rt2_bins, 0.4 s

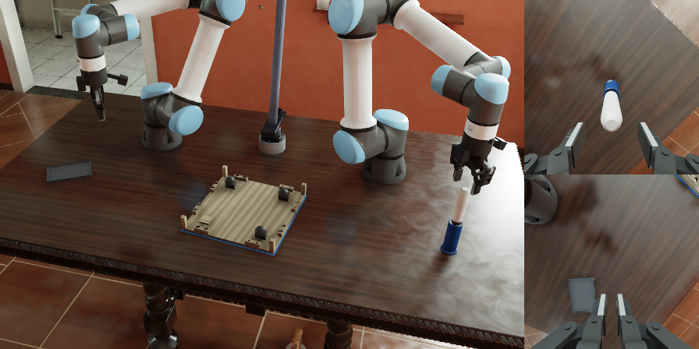R 371 -466 276, 1 0 -100, 87 50 1, 11. L 429 634 246, -1 0 -100, 79 62 -1, 62. Camera 1724 401 1075, -80 -20 -56, -25 97 1

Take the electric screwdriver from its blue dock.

0 128 128 128 128 128 128 221 129 128 102 128 127 128 70
